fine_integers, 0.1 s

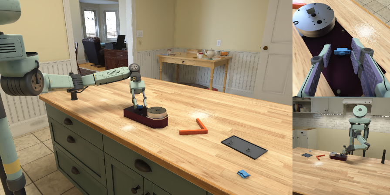R 729 -129 837, -46 -65 -60, -82 58 0, 40. Base. Camera 4 -860 1222, 69 65 -32, 68 -73 -1
72932,-12931,83653,10420,-20183,5182,3956,0,0,0

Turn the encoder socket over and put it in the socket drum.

72748,-13148,83855,11083,-21561,4574,3957,-3,2,0
